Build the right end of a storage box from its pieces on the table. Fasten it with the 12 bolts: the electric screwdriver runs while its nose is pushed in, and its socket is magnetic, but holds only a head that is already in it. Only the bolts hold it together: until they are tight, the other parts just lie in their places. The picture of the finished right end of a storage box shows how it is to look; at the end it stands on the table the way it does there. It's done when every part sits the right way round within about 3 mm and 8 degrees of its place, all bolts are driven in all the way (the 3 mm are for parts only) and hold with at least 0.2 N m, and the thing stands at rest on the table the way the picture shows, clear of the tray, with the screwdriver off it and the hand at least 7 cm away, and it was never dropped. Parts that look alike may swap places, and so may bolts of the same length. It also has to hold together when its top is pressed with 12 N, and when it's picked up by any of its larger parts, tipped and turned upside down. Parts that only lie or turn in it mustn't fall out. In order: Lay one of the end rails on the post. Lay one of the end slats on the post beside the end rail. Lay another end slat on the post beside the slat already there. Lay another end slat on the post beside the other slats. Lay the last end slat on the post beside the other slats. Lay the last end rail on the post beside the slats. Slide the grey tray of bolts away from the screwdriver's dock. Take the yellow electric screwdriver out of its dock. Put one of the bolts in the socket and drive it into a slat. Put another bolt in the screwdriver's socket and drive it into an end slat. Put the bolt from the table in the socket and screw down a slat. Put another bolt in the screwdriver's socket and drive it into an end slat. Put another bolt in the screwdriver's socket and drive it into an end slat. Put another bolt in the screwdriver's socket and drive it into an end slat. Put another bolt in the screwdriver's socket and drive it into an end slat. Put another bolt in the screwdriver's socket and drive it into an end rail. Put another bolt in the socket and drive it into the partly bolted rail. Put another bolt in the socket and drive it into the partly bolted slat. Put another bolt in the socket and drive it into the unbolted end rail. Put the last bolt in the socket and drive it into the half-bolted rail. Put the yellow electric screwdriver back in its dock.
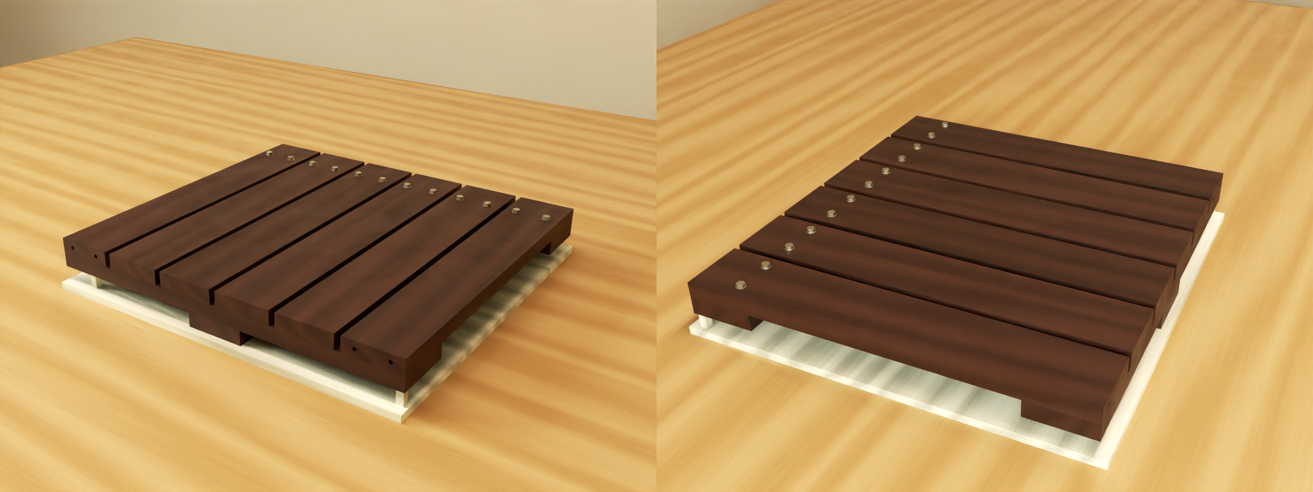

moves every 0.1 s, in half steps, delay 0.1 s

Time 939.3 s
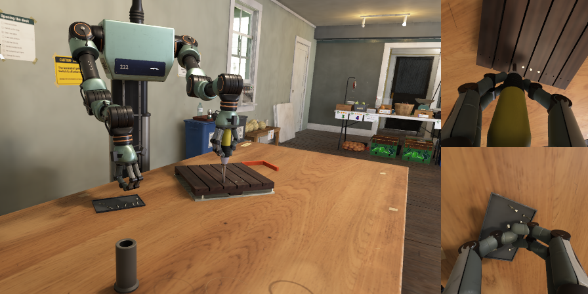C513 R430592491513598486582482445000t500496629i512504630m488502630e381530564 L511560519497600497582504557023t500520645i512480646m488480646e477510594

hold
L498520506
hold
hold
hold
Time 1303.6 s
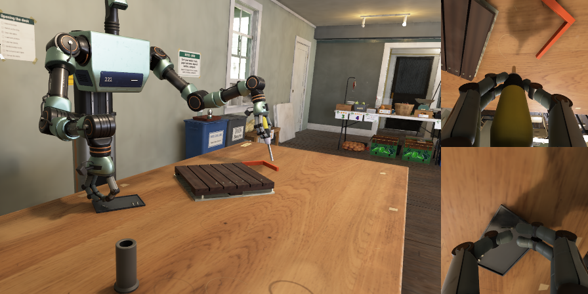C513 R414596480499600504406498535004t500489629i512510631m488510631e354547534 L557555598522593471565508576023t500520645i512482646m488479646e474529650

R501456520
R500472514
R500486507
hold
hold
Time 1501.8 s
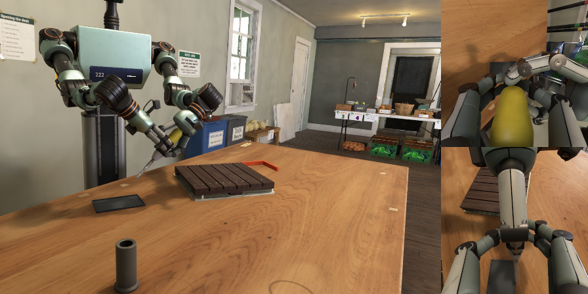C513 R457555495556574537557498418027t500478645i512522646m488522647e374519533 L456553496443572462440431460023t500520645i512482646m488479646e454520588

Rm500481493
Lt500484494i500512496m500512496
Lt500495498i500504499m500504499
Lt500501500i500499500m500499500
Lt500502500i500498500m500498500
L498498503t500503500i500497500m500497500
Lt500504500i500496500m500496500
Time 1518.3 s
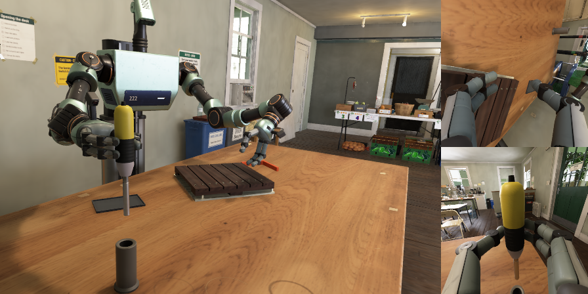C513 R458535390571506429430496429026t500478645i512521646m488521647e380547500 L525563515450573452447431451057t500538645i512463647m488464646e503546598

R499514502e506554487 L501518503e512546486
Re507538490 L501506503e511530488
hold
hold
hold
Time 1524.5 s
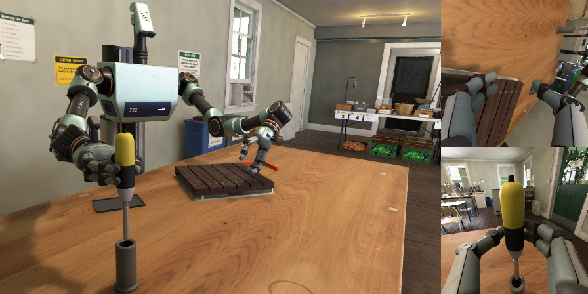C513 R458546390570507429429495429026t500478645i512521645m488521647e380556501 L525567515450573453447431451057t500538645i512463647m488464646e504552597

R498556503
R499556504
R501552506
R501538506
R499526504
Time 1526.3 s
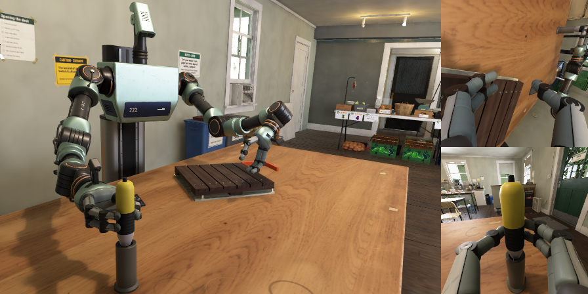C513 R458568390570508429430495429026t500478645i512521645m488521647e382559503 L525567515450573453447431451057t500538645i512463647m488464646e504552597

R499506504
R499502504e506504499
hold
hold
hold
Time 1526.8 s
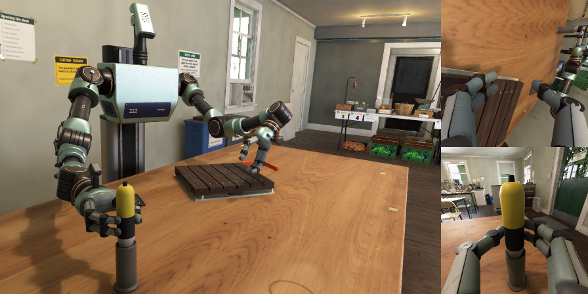C513 R458569390570508429430495429026t500478645i512521645m488521647e382559503 L525567515450573453447431451057t500538645i512463647m488464646e504552597

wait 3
Rt500511496i500492497m500491497
Rt500501500i500499500m500499500
Rt500498500i500501500m500501500
Rt500497500i500503500m500503500
R499496504t500497500i500504500m500504500
Rt500493500i500508501m500509500
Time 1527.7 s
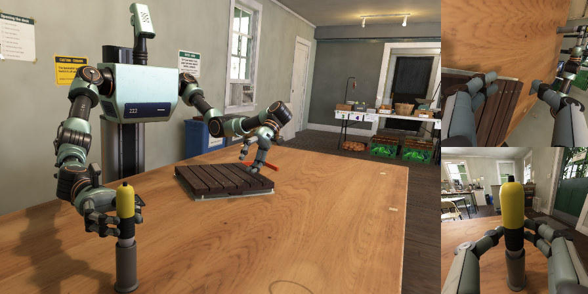C513 R458569390570508429430495429031t500475646i512523646m488522647e382559503 L525567515450573453447431451057t500538645i512463647m488464646e504552597

Rt500488500i500513501m500514500
hold
hold
hold
Rm500501500
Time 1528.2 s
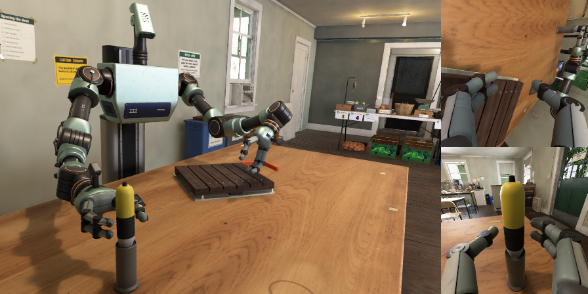C513 R458569390570508429430495429055t500463646i512535647m488536647e382559503 L525567515450573453447431451057t500538645i512463647m488464646e504552597

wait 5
R497496505
R494496508
R483496518
R470494531
R458492542
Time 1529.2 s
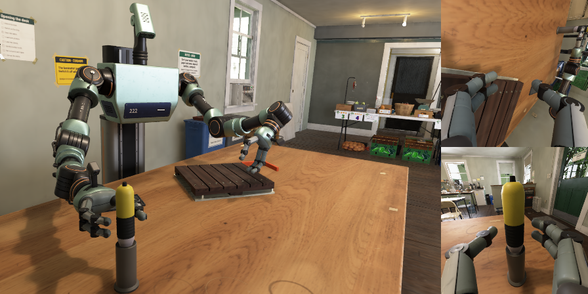C513 R455569393570509429429495429057t500462646i512536647m488537647e377563505 L525567515450573453447431451057t500538645i512463647m488464646e504552597

R451492549
R457494543
R468494534500500500500
R483494522
hold
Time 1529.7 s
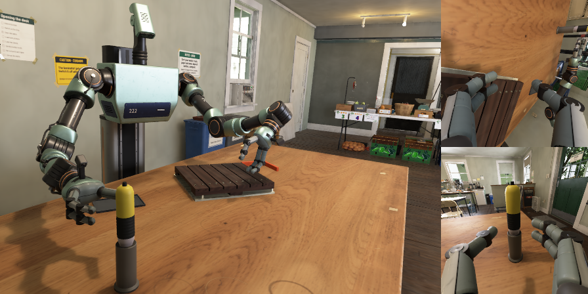C513 R445569402570509429429495429057t500462646i512536647m488537647e364569511 L525567515450573453447431451057t500538645i512463647m488464646e504552597

hold
hold
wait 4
L501494503
L501486503
L501468503
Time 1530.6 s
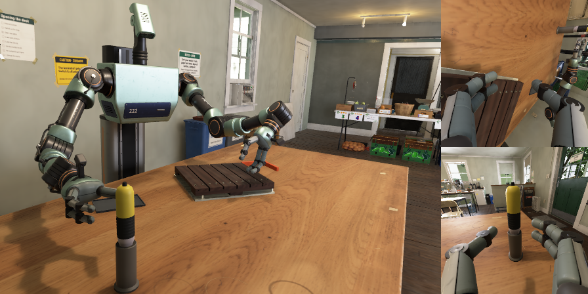C513 R445569402570509429429495429057t500462646i512536647m488537647e362569511 L525566515450573453447431451057t500538645i512463647m488464646e504552597

L499448502
L497432501
L496428502
L498434503
L501454503
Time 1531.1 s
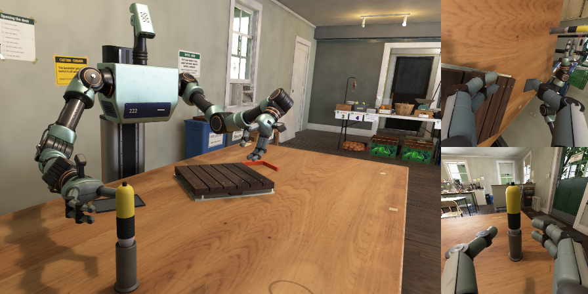C513 R445569402570509429429495429057t500462646i512536647m488537647e362569511 L525551515450573453447431451057t500538645i512463647m488464646e506545594

L501474503
L501488503
hold
hold
hold
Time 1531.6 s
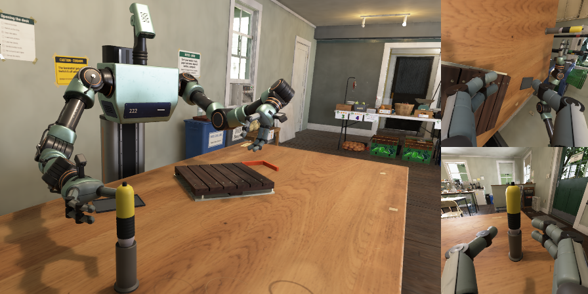C513 R445569402570509429429495429057t500462646i512536647m488537647e362569511 L525547515450573453447431451057t500538645i512463647m488464646e507543593

hold
hold
hold
hold
hold
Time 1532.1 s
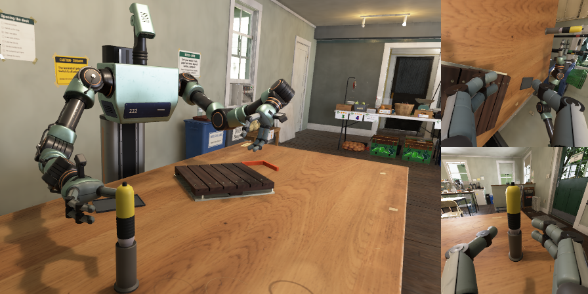C513 R445569402570509429429495429057t500462646i512536647m488537647e362569511 L525547515450573453447431451057t500538645i512463647m488464646e507543593

hold
hold
hold
hold
hold
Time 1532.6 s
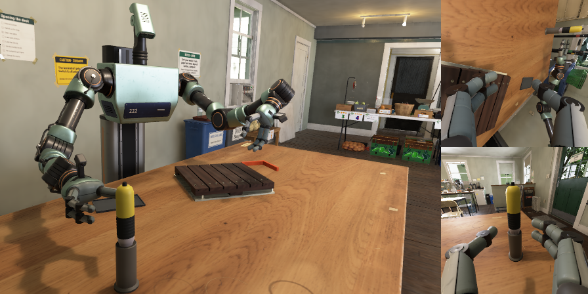C513 R445569402570509429429495429057t500462646i512536647m488537647e362569511 L525547515450573453447431451057t500538645i512463647m488464646e507543593

done
